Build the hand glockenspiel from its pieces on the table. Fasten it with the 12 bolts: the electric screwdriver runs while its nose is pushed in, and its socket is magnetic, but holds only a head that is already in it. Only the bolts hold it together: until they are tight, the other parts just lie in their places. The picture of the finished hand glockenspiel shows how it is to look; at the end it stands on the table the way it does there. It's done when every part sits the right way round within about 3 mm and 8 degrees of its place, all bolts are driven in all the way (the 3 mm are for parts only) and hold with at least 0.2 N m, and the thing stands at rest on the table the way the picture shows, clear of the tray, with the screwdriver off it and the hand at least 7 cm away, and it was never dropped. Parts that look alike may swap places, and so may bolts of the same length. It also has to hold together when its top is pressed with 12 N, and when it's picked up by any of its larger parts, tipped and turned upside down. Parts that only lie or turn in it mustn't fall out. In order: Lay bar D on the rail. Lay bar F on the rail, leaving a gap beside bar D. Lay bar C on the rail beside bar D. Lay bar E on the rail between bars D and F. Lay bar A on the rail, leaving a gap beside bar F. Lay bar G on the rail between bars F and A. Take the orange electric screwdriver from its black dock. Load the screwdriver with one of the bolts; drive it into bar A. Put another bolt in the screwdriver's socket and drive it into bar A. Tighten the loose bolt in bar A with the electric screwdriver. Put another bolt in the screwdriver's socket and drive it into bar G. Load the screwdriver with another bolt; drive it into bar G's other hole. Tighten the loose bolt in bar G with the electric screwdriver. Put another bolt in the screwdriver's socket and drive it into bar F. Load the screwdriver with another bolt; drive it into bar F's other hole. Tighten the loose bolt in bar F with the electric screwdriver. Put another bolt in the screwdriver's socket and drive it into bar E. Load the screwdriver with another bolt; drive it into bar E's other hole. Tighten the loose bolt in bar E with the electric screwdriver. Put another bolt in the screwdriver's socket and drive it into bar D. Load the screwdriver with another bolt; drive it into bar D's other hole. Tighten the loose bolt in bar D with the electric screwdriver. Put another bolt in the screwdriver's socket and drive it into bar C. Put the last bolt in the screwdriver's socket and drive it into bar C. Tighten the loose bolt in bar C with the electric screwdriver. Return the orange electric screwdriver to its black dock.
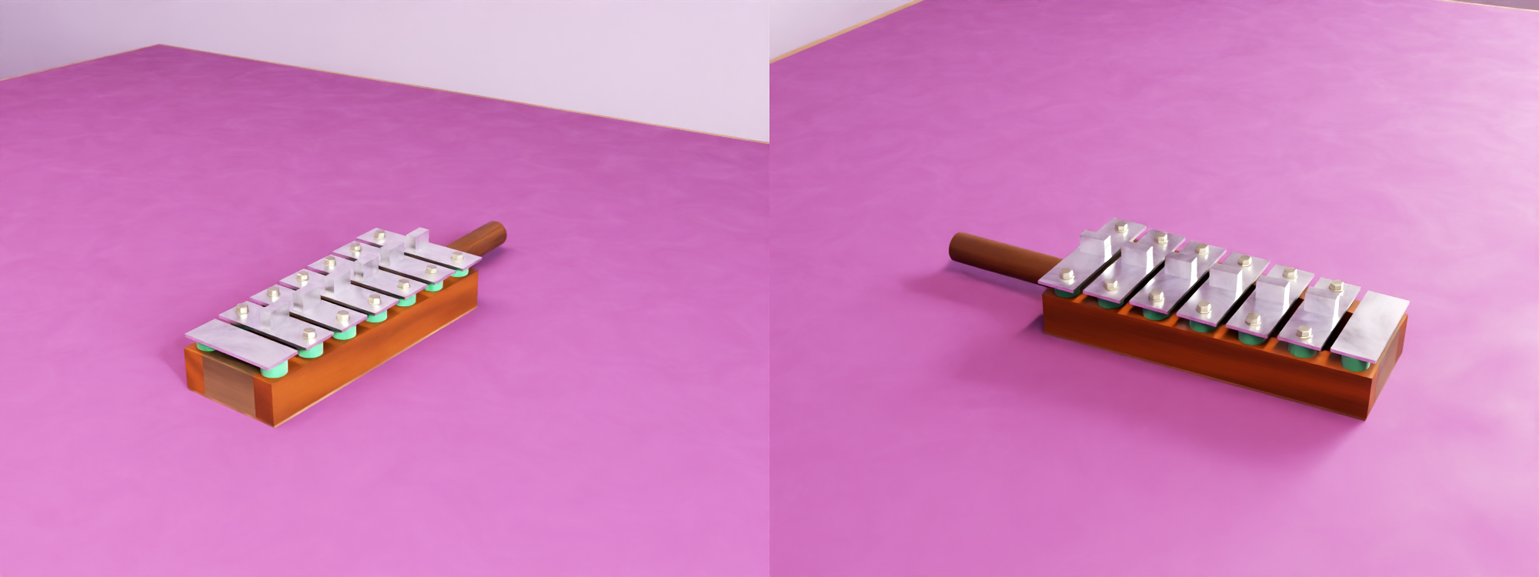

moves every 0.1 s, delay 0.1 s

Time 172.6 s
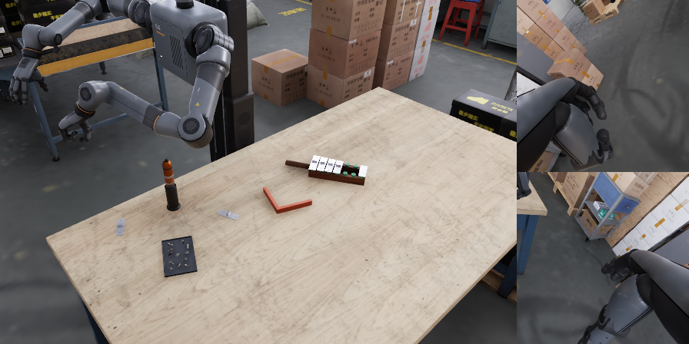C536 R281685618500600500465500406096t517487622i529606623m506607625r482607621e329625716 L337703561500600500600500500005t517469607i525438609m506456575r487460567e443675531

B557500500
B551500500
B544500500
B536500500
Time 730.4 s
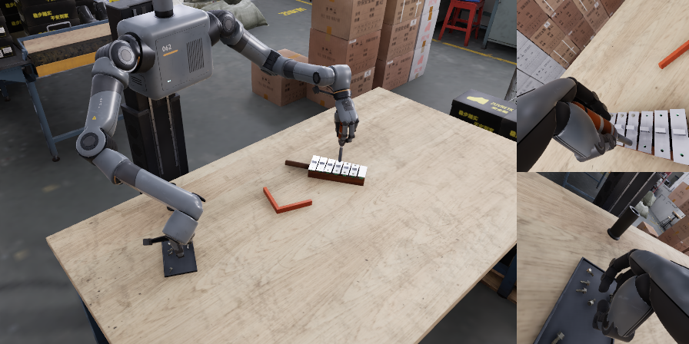C536 R440745479498600503485497599003t517533607i525560609m506544575r487540567e385670507 L575711587499600502467497594020t517473623i525437624m506435624r486457556e512676676

Li500514496
L500505501i500514495
Lt503468487i500514495
L499505501i500514495
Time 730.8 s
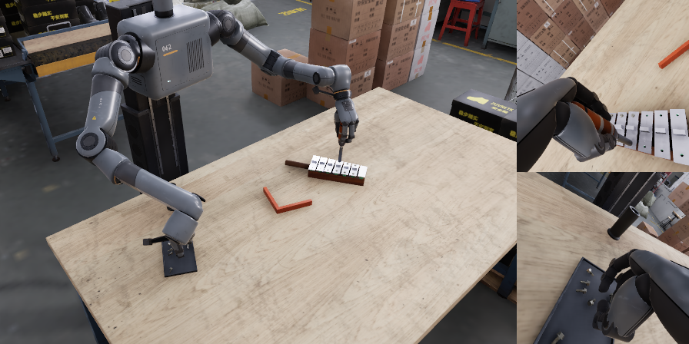C536 R440745479498600503485497599003t517533607i525560609m506544575r487540567e385670507 L575711587499600502467497594020t517473623i525437625m506435624r486457556e512676676

Li500513496
L500505500i500513496
Li500513496
Li500514495
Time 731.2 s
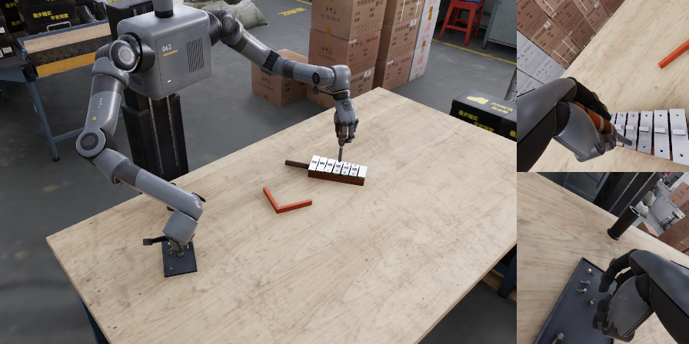C536 R440745479498600503485497599003t517533607i525560609m506544575r487540567e385670507 L575712587499600502467498594020t517473623i525437625m506435624r486457556e512676676

Li500514495
Li500514495
Li500513496
Li500513496
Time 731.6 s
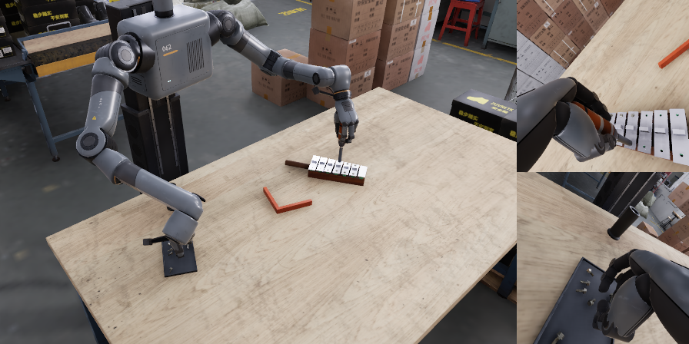C536 R440745479498600503485497599003t517533607i525560609m506544575r487540567e385670507 L575712587499600502467497594020t517473623i525437624m506435624r486457556e512676676

L500502501i500513496
L500500501i500514495
L500499501i500514495
L500499500i500514495
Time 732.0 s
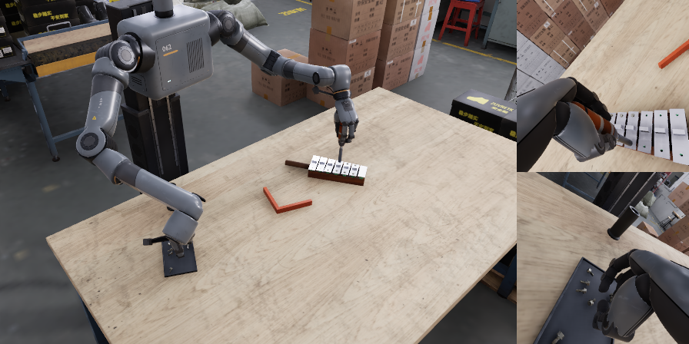C536 R440745479498600503485497599003t517533607i525560609m506544575r487540567e385670507 L575711587499600503467497594020t517473623i525437625m506435624r486457556e512676676

L500498500i500514495
Li500514495
Li500514495
Li500514495
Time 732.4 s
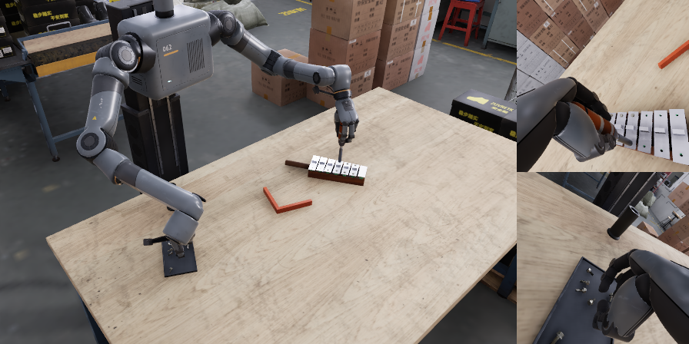C536 R440745479498600503485497599003t517533607i525560609m506544575r487540567e385670507 L575711587499600503467497594020t517473623i525437625m506435624r486457556e512676676

Li500514495
Li500514495
Li500514495
Li500514495
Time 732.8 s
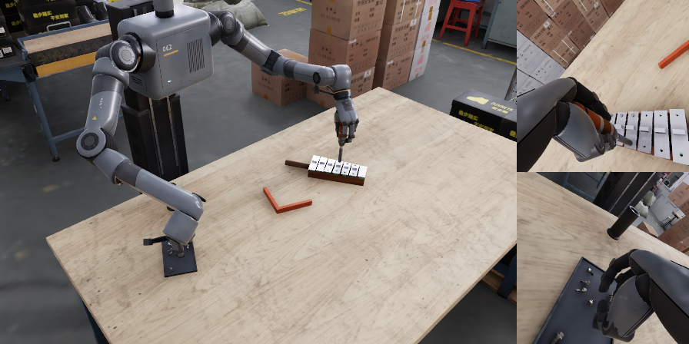C536 R440745479498600503485497599003t517533607i525560609m506544575r487540567e385670507 L575711587499600503467497594020t517473623i525437625m506435624r486457556e512676676

Li500514495
Li500514495
Li500514495
Li500514495
Li500514495
Lt503468487i500514495
Li500514495
Li500514495
Li500514495
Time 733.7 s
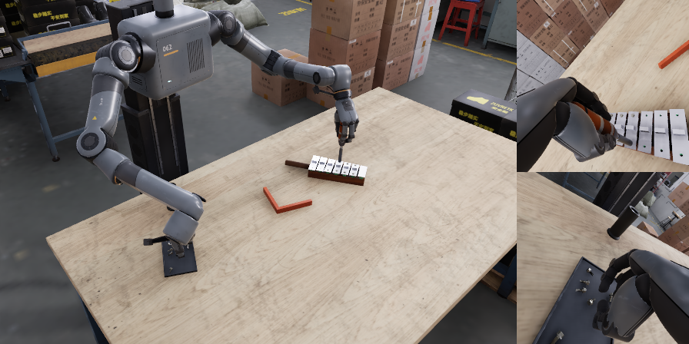C536 R440745479498600503485497599003t517533607i525560609m506544575r487540567e385670507 L575711587499600503467497594020t517473623i525437625m506434624r486457556e512676676

Li500514495
Li500514495
Li500514495
Li500514495
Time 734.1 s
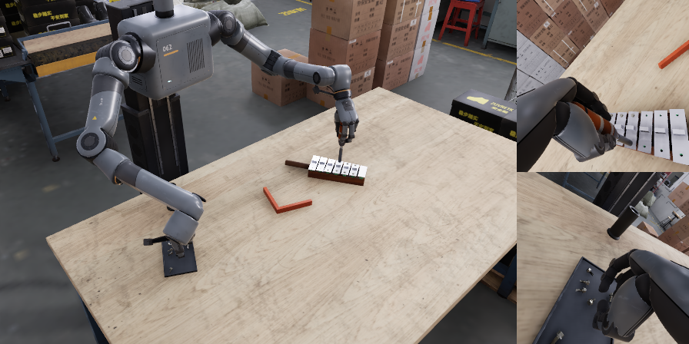C536 R440745479498600503485497599003t517533607i525560609m506544575r487540567e385670507 L575711587499600503467497594020t517473623i525437625m506434624r486457556e512676676

Li500514495
Li500514495
Li500514495
Li500514495
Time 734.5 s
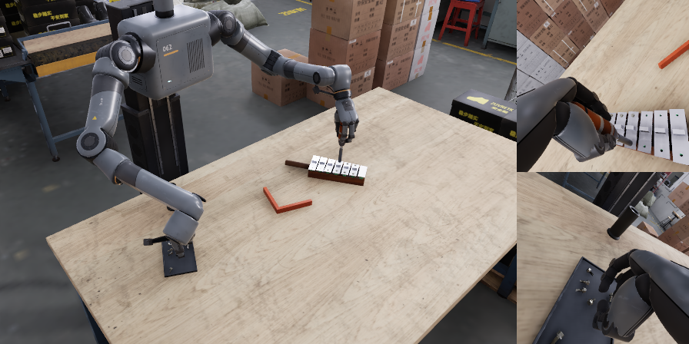C536 R440745479498600503485497599003t517533607i525560609m506544575r487540567e385670507 L575711587499600503467497594020t517473623i525437625m506434624r486457556e512676676

Li500514495
Li500514495
Li500514495
Li500514495
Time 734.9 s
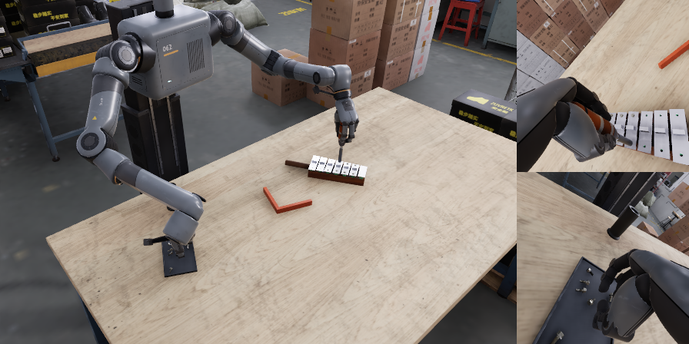C536 R440745479498600503485497599003t517533607i525560609m506544575r487540567e385670507 L575711587499600503467497594020t517473623i525437625m506434624r486457556e512676676

Li500514495
Li500514495
Li500514495
L500501500i500514495
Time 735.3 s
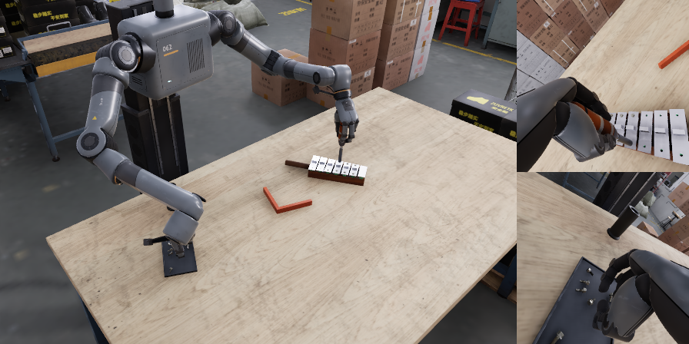C536 R440745479498600503485497599003t517533607i525560609m506544575r487540567e385670507 L575711587499600503467497594020t517473623i525437625m506434624r486457556e512676676

L500505500i500514495
L499509500i500513496
L500511501i500513496
L500509501i500513496
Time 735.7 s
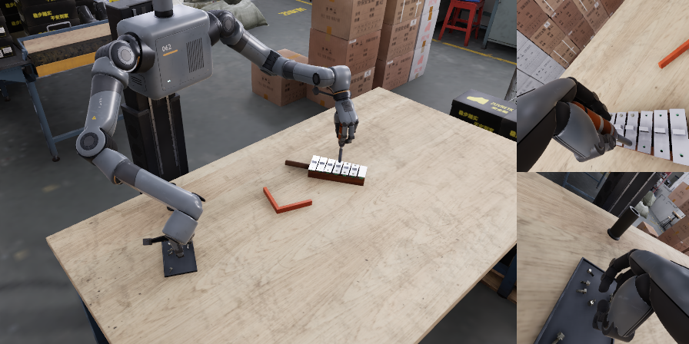C536 R440745479499600503485497599003t517533607i525560609m506544575r487540567e385670507 L575712587499600502467498594020t517473623i525437624m506435624r486457556e512677676

L500507501i500513496
Li500513496
Li500513496
Li500513496
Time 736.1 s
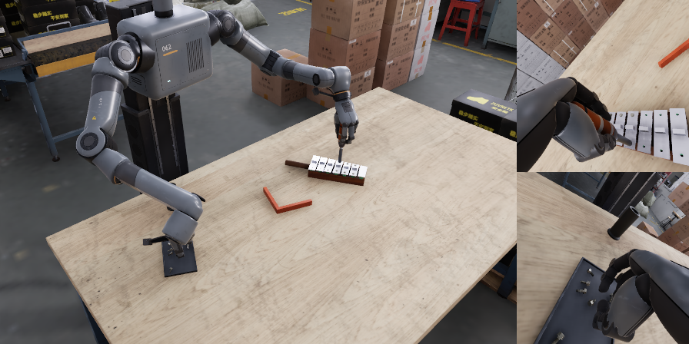C536 R440745479499600503485497599003t517533607i525560609m506544575r487540567e385670507 L575713587499600502467498594020t517473623i525437625m506435624r486457556e512677676

Li500513496
Li500513496
Li500513496
L500507501i500513496
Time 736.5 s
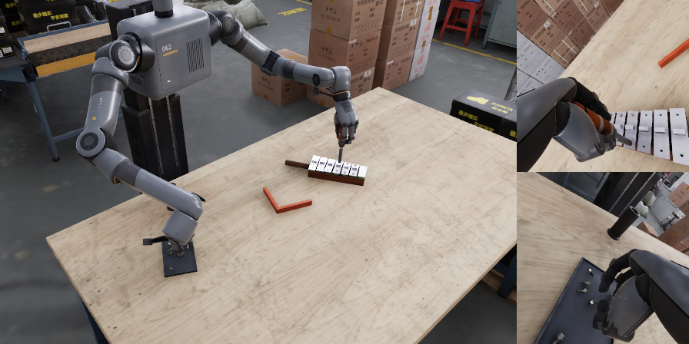C536 R440745479499600503485497599003t517533607i525560609m506544575r487540567e385670507 L575713587499600502467498594020t517473623i525437625m506435624r486457556e512677676

Li500513496
L499507500500501501500t496469488i500515495
Lt493470488i500515495m499514494
L499507501i500514495
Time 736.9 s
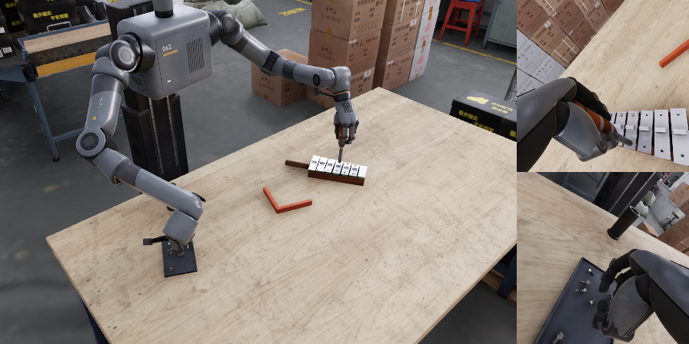C536 R440745479499600503485497599003t517533607i525560609m506544575r487540567e385670507 L575713587499600502467498594020t519473623i525437625m506435624r486457556e512677676

Li500513495m499516493
Li500513496
Lt501468488i500512496
Li500512496
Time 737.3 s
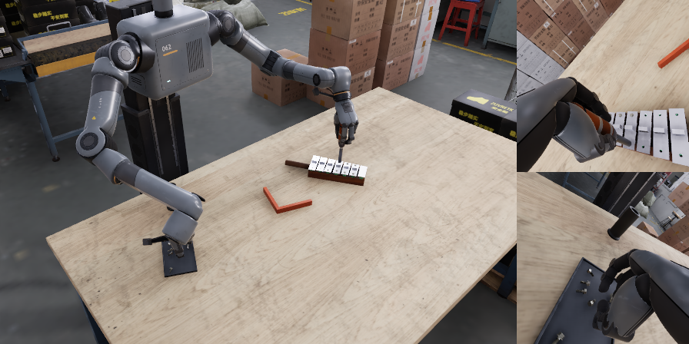C536 R440745479499600503485497599003t517533607i525560609m506544575r487540567e385670507 L575713587499600502467498594020t517473623i525438624m506434624r486457556e512677676

Li500512496
Li500512496
Li500512496
Li500512496
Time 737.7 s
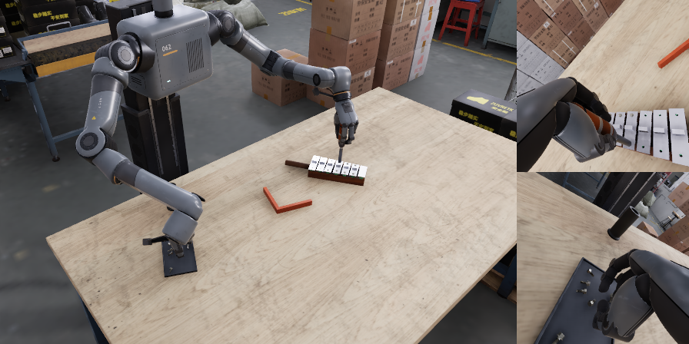C536 R440745479499600503485497599003t517533607i525560609m506544575r487540567e385670507 L575713587499600502467498595020t517473623i525438624m506435624r486457556e512677676

Li500512496e502495506
Li500512496
Li500512496
Li500512496
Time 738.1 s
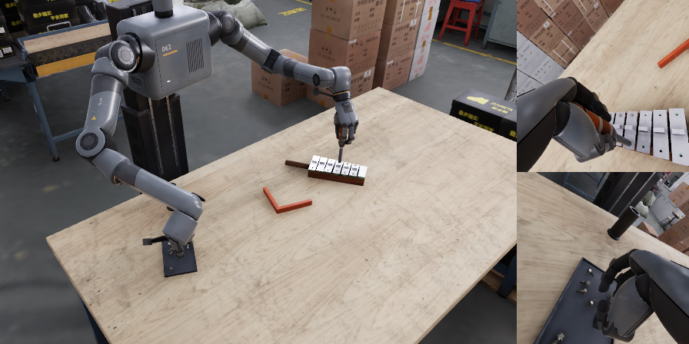C536 R440745479499600503485497599003t517533607i525560609m506544575r487540567e385670507 L575713587499600502467498595020t517473623i525438624m506435624r486457556e513675677

Li500512496
Li500512496
Li500512496
Li500512496
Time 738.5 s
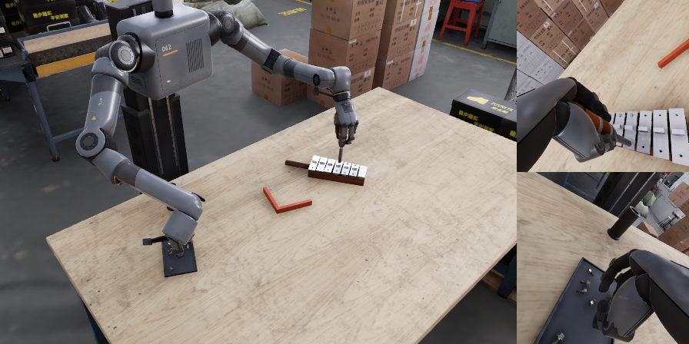C536 R440745479499600503485497599003t517533607i525560609m506544575r487540567e385670507 L575713587499600502467498595020t517473623i525438624m506435624r486457556e513675677

Li500512496
Li500512496
Li500512496
Li500512496
